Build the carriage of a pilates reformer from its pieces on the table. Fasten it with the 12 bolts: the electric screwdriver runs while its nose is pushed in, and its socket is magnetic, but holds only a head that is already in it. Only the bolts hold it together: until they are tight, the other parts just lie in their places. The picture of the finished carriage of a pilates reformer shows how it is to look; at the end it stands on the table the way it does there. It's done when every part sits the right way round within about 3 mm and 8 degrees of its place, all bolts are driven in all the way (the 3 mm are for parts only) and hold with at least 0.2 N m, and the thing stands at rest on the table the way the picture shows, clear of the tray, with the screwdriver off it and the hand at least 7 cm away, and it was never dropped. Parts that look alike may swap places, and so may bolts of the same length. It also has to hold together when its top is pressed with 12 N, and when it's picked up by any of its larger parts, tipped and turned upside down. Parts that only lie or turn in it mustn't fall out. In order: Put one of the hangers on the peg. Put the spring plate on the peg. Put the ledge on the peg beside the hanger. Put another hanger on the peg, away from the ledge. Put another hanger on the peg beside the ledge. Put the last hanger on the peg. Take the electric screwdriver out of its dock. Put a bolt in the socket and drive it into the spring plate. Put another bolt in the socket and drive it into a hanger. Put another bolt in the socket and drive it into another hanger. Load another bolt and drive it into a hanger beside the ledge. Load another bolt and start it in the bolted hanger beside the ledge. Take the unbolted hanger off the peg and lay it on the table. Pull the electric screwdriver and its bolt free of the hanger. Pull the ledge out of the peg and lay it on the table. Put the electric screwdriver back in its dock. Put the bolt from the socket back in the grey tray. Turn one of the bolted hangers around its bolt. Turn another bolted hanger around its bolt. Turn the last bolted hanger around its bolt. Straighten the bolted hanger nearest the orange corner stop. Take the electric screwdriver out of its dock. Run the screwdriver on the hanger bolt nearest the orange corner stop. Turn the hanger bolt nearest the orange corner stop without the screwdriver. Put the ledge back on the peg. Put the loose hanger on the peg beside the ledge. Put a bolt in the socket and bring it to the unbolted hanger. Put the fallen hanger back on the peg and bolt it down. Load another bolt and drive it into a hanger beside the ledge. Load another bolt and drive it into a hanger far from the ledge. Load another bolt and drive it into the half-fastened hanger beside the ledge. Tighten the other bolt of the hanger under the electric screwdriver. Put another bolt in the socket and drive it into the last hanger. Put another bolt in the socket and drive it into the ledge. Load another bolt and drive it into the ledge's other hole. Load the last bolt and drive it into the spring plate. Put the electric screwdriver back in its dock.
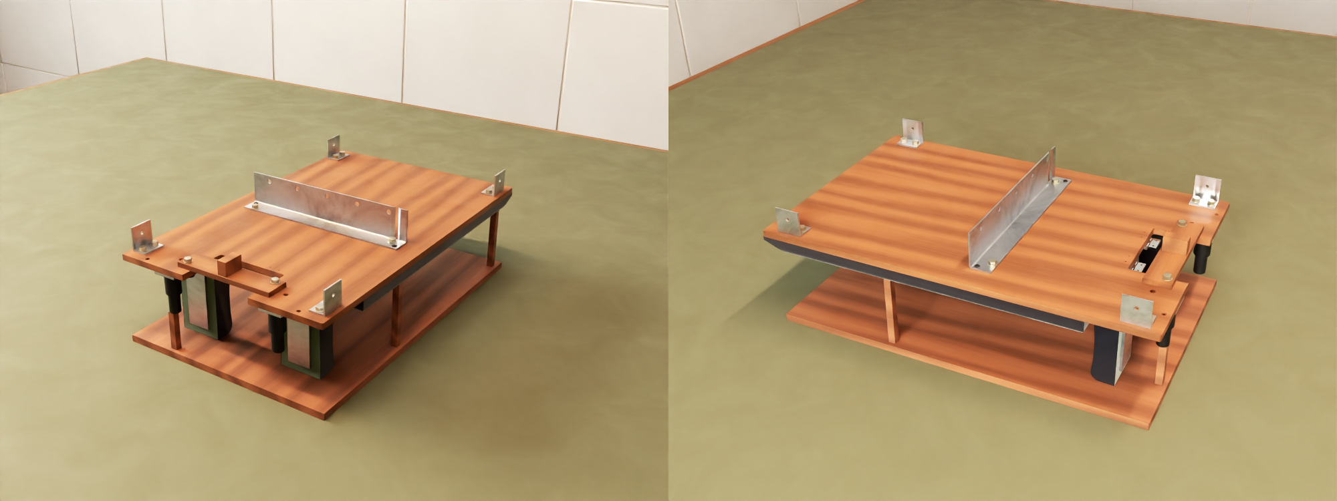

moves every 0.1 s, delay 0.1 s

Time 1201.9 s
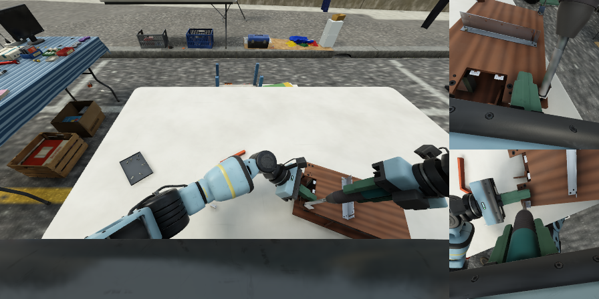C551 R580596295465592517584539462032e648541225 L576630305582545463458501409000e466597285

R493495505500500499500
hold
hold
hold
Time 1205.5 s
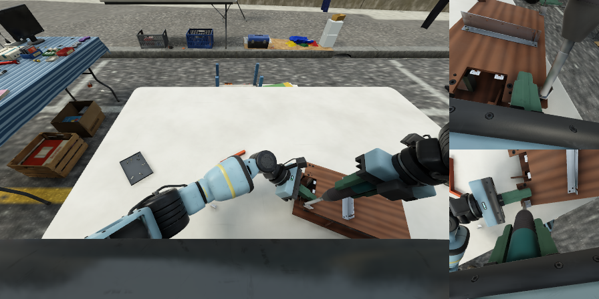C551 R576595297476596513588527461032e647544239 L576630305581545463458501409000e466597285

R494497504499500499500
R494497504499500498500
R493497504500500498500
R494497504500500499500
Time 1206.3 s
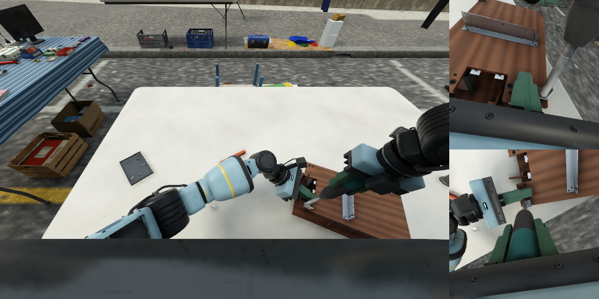C551 R574594298484598509590519460032e645545249 L576630305581545463458501409000e466597285

hold
hold
hold
hold
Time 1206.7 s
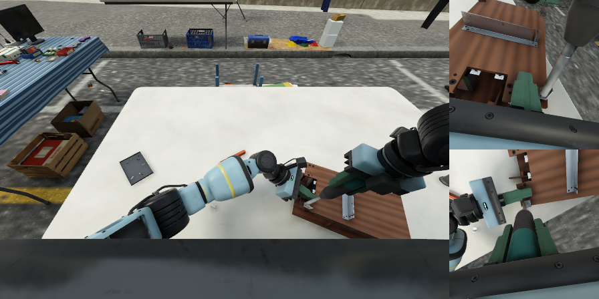C551 R574594298484598509590518460032e645545249 L576630305581545463458501409000e466597285

R497499502501500501500
R496498503500500500500
R495498504500500499500
R494498504500500498500
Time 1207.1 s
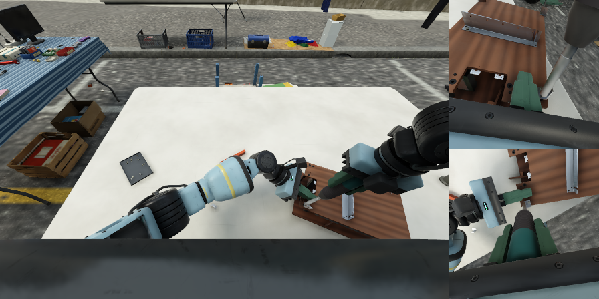C551 R572594299487599508590515460032e644546252 L576630305581545463458501409000e466597285

R494498504499500498500
R494497504499500498500e495498513
R496498503 Le500498502
hold
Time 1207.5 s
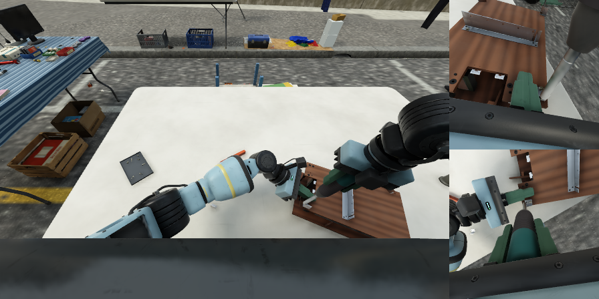C551 R570593300490599507591512460032e642546257 L576630305581545463458501409000e466597285

hold
hold
hold
hold
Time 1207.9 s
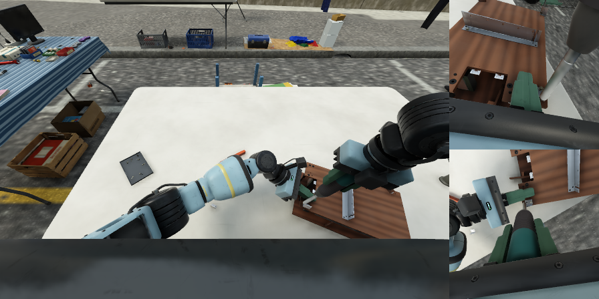C551 R570593300490599507591512460032e642546257 L576630305581545463458501409000e466597285

hold
hold
R499499501499500499500
R497499502499500497500
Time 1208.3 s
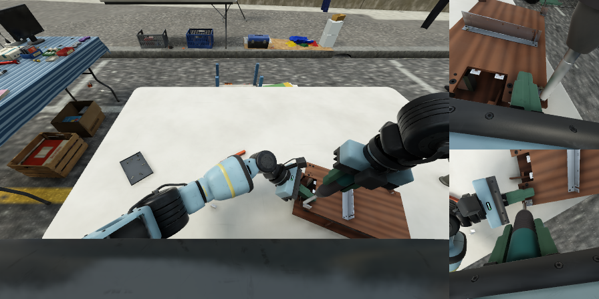C551 R570593300491599506591510459032e642546258 L576630305581545463458501409000e466597285

R495499503499500496500
R495499503498500496500
R495499503498500497500
R496500503498500497500
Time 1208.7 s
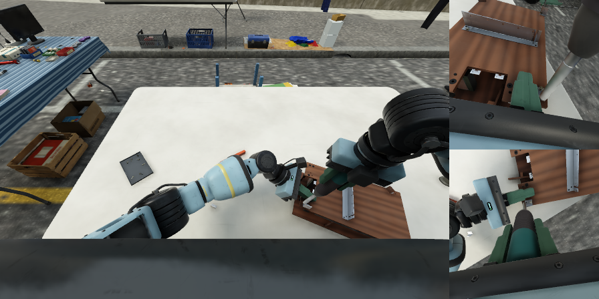C551 R568593301497600504591505459032e639547265 L576630305581545463458501409000e466597285

R497500502499500497500
hold
hold
hold
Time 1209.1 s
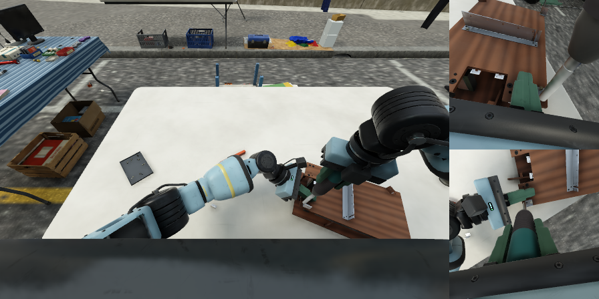C551 R567593301499600503591502459032e637547268 L576630305581545463458501409000e466597285

hold
hold
hold
hold
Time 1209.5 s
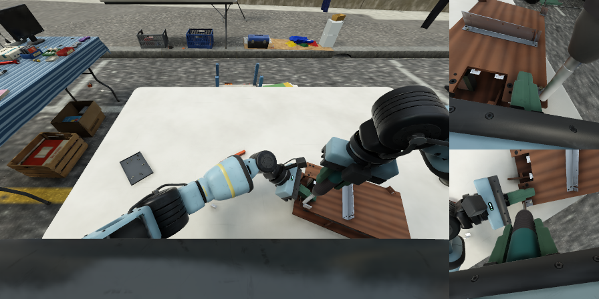C551 R567593302499600503591502459032e637547268 L576630305581545463458501409000e466597285

hold
hold
hold
hold
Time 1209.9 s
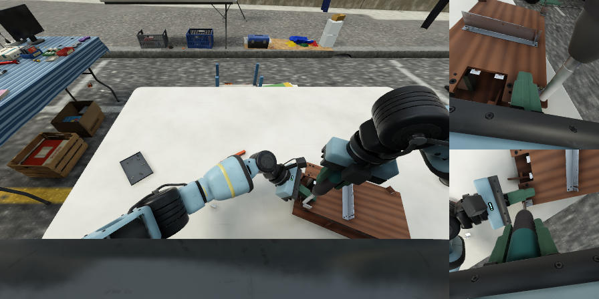C551 R567593301499600503591502459032e637547268 L576630305581545463458501409000e466597285

hold
hold
hold
hold
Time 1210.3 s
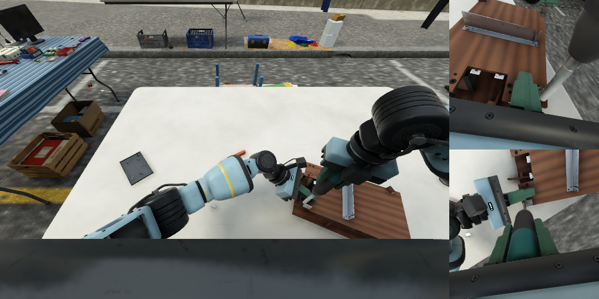C551 R567593301499600503591502459032e637547268 L576630305581545463458501409000e466597285

hold
hold
hold
hold
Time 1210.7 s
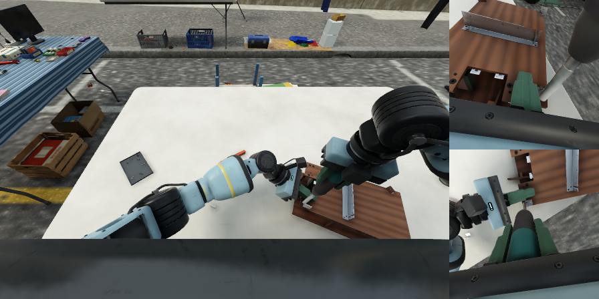C551 R567593301499600503591502459032e637547268 L576630305581545463458501409000e466597285

hold
hold
hold
hold
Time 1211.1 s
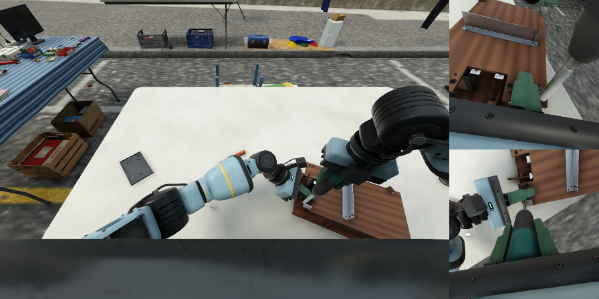C551 R567593301499600503591502459032e637547268 L576630305581545463458501409000e466597285

hold
hold
hold
hold
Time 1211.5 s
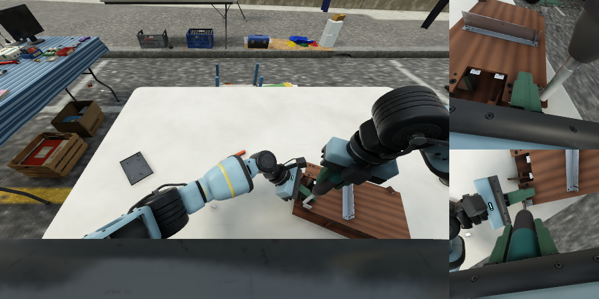C551 R567593301499600503591502459032e637547268 L576630305581545463458501409000e466597285

hold
hold
hold
hold
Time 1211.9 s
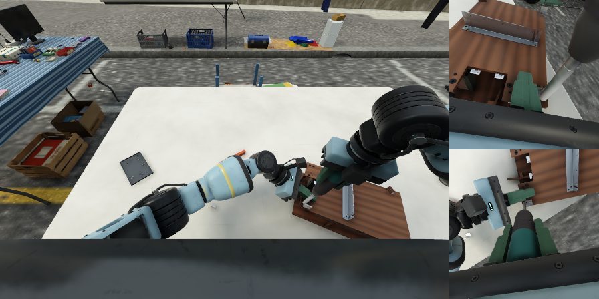C551 R567593301499600503591502459032e637547268 L576630305581545463458501409000e466597285

hold
hold
hold
hold
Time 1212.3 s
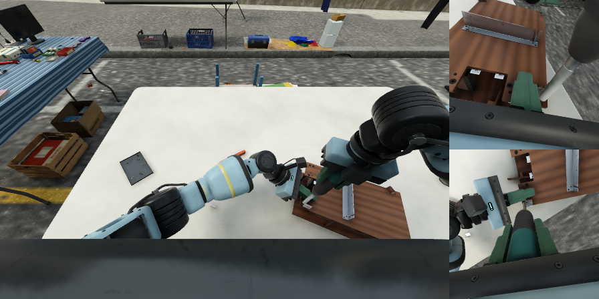C551 R567593301499600503591502459032e637547268 L576630305581545463458501409000e466597285

hold
hold
hold
hold
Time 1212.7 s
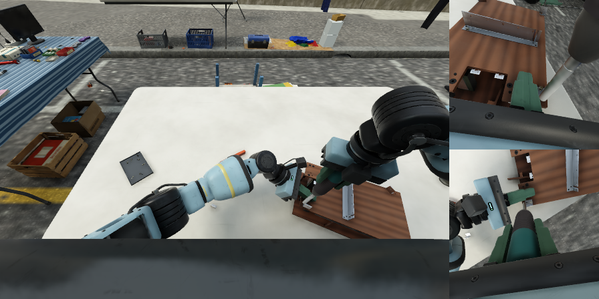C551 R567593301499600503591502459032e637547268 L576630305581545463458501409000e466597285

hold
hold
hold
hold
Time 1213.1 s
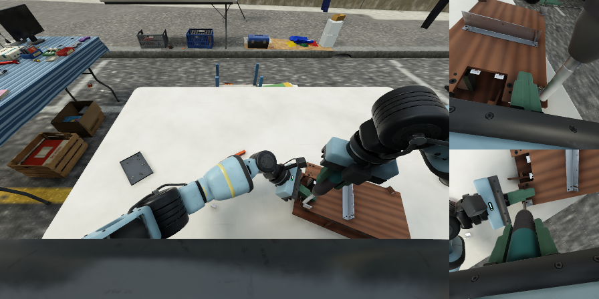C551 R567593301499600503591502459032e637547268 L576630305581545463458501409000e466597285

hold
hold
hold
hold
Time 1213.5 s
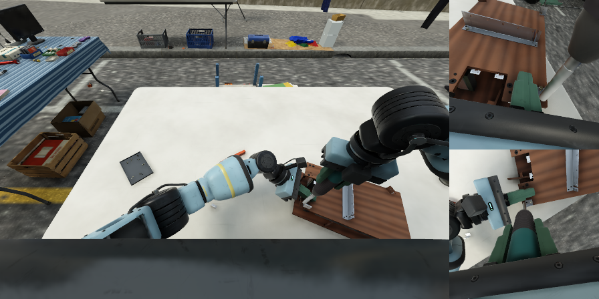C551 R567593301499600503591502459032e637547268 L576630305581545463458501409000e466597285

hold
hold
hold
hold
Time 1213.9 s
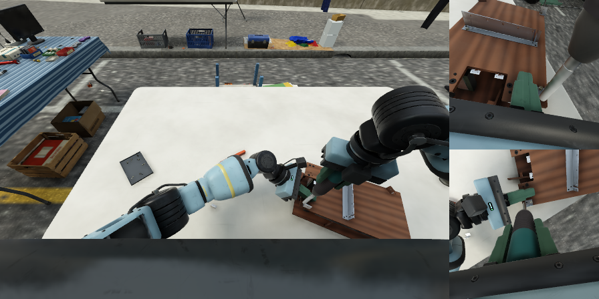C551 R567593301499600503591502459032e637547268 L576630305581545463458501409000e466597285

hold
R501498501
R501497501
R500496501
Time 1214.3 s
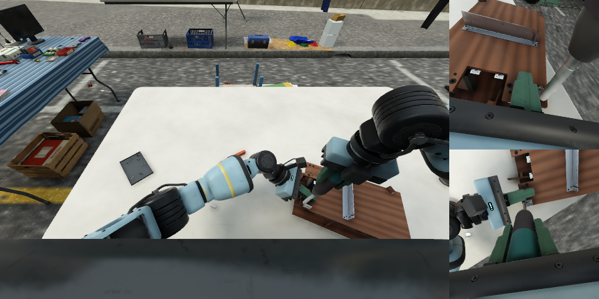C551 R567593302499600503591502459032e637547268 L576630305581545463458501409000e466597285

R499496501
R500496501e500495501
R500495501
R500495500
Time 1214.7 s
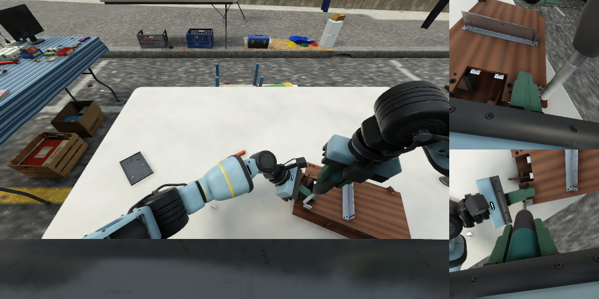C551 R567590302499600503591502459032e637545268 L576630305581544463458501409000e466597285

R500496500
R500498501
hold
R500499501
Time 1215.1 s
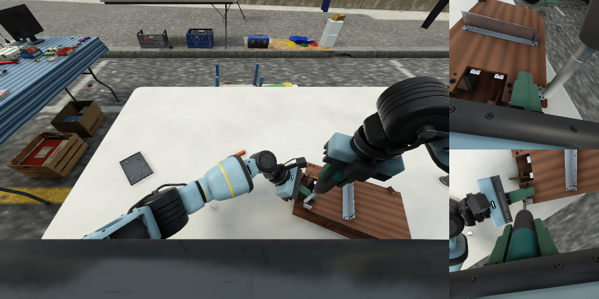C551 R567590302499600503591502459032e637545268 L576630305581545463458501409000e466597285

hold
hold
hold
hold
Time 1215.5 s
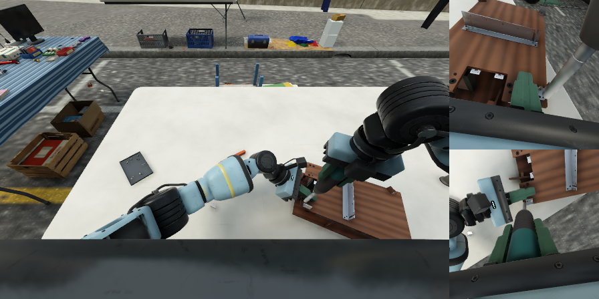C551 R567590302499600503591502459032e637545268 L576630305581545463458501409000e466597285

hold
hold
hold
hold
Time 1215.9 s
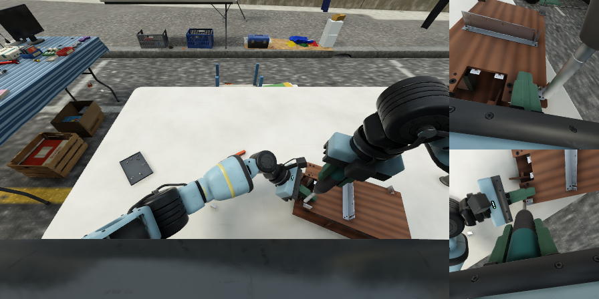C551 R567590302499600503591502459032e637545268 L576630305581545463458501409000e466597285

hold
hold
R501498501 L498507500
R501497502 L498504500
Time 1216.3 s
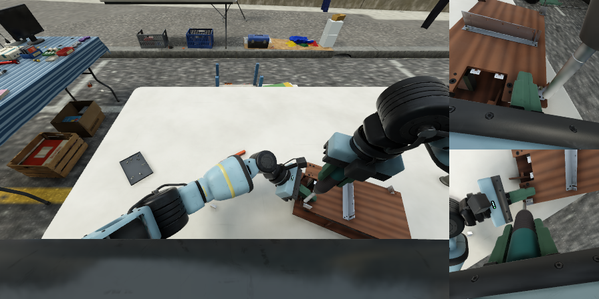C551 R567589302499600503591502459032e637545268 L575630304581545463458501409000e465597285

R502494503 L499501501
R502491503 L499498501
R502487504 L500496500
R502486505 L500495500
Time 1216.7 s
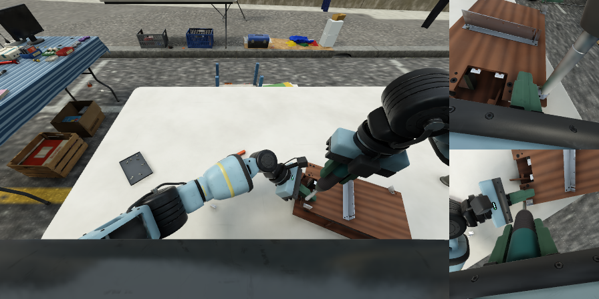C551 R567585303499600503591503459032e637543268 L575628304580547463458500409000e465596286

R502488504 L498494501
R502490503 L495493503
R502493503 L491495507
R501496501 L487498509
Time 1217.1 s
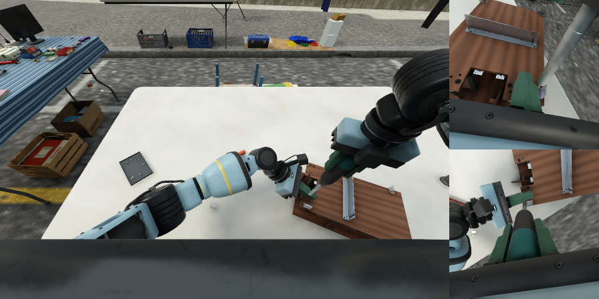C551 R568582304499600503591502459032e636542269 L572626307580547463458500409000e463596287

R500498500 L487499509
L489500508
R500499500 L493500505
L496501503
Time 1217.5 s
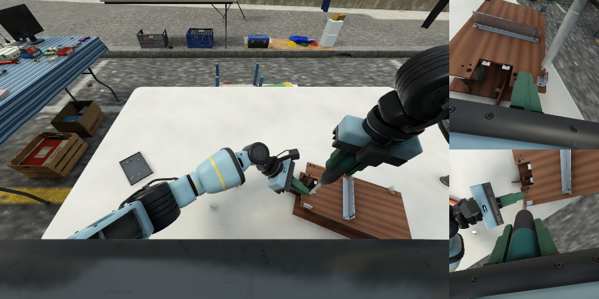C551 R568581304499600503591502459032e636542269 L568626309580547463458500409000e460596288

L498500501
hold
hold
hold
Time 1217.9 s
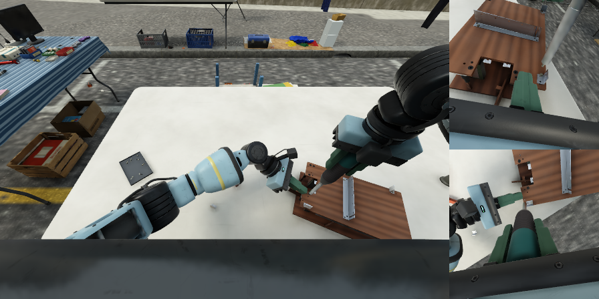C551 R568581304499600503591502459032e636542269 L568626310580547463458500409000e459596288

hold
hold
hold
hold
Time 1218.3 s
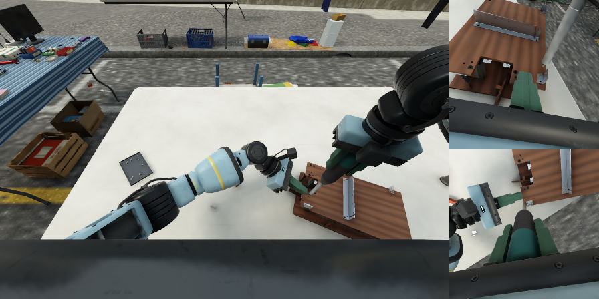C551 R568581304499600503591502459032e636542269 L568626310580547463458500409000e459596288

hold
hold
hold
hold
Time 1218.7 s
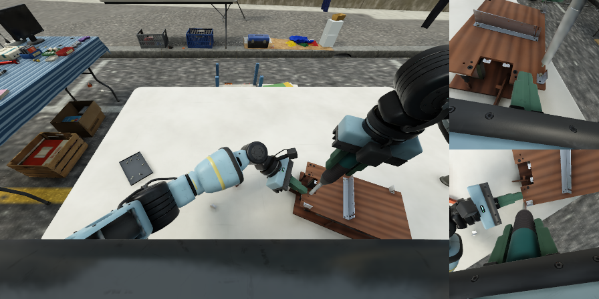C551 R568581304499600503591502459032e636542269 L568626310580547463458500409000e459596288

hold
hold
hold
hold
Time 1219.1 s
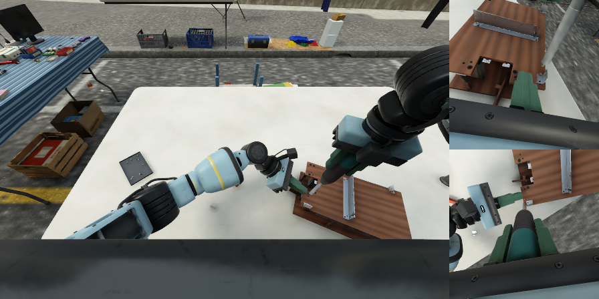C551 R568581304499600503591502459032e636542269 L568626310580547463458500409000e459596288

hold
hold
hold
hold
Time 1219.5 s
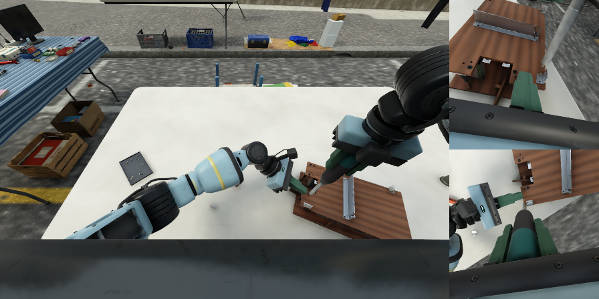C551 R568581304499600503591502459032e636542269 L568626310580547463458500409000e459596288

hold
hold
hold
hold
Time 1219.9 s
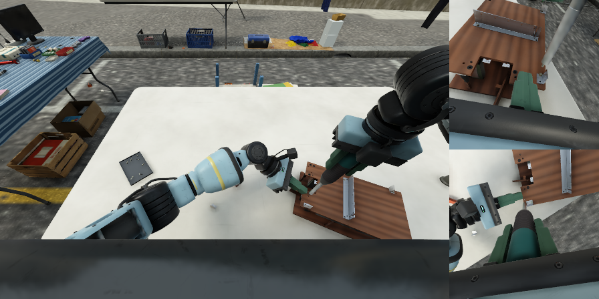C551 R568581304499600503591502459032e636542269 L568626310580547463458500409000e459596288

hold
hold
hold
hold
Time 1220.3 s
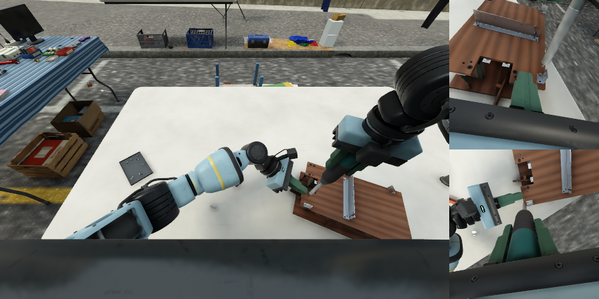C551 R568581304499600503591502459032e636542269 L568626310580547463458500409000e459596288

hold
hold
hold
hold
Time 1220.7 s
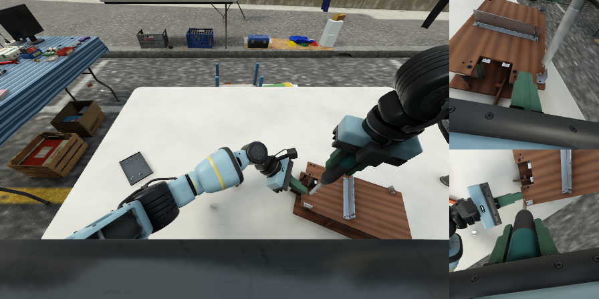C551 R568581304499600503591502459032e636542269 L568626310580547463458500409000e459596288

hold
hold
hold
hold
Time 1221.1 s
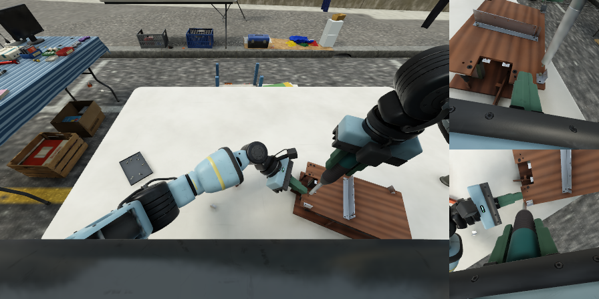C551 R568581304499600503591502459032e636542269 L568626310580547463458500409000e459596288

hold
hold
hold
hold
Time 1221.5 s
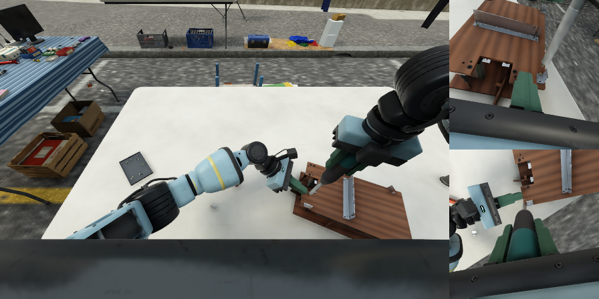C551 R568581304499600503591502459032e636542269 L568626310580547463458500409000e459596288

hold
hold
hold
hold
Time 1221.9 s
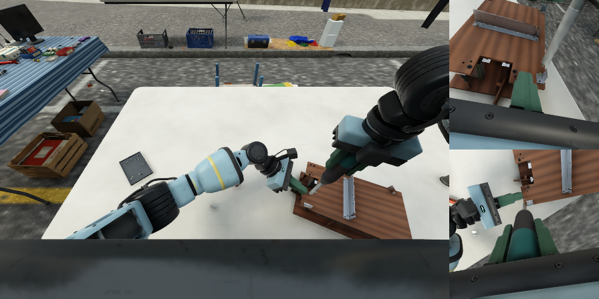C551 R568581304499600503591502459032e636542269 L568626310580547463458500409000e459596288

hold
hold
hold
hold
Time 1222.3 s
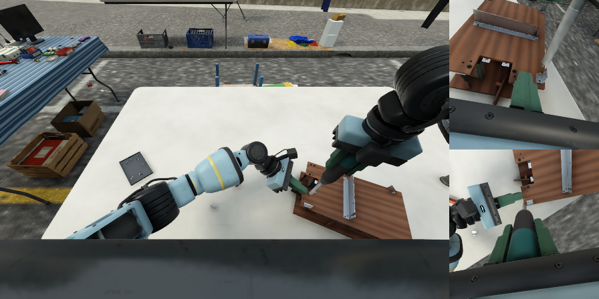C551 R568581304499600503591502459032e636542269 L568626310580547463458500409000e459596288

hold
hold
hold
hold
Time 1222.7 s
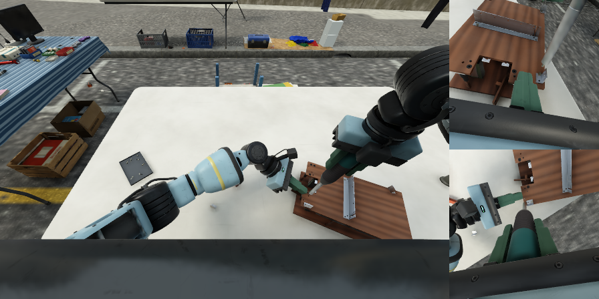C551 R568581304499600503591502459032e636542269 L568626310580547463458500409000e459596288

hold
hold
hold
hold
